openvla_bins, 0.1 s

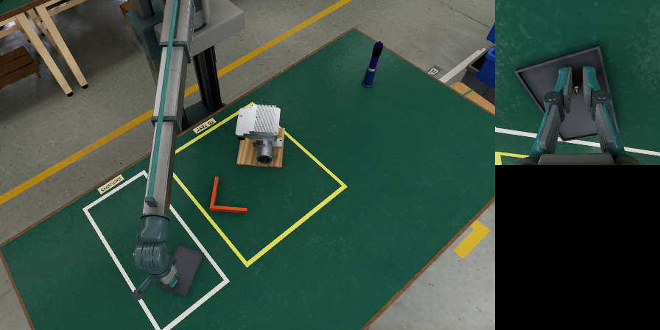R -245 366 1166, 5 55 83, -82 -45 35, 12. Base. Camera 1185, -5 -55 -84

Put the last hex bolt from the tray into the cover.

128 129 128 129 127 128 32 128 128 128
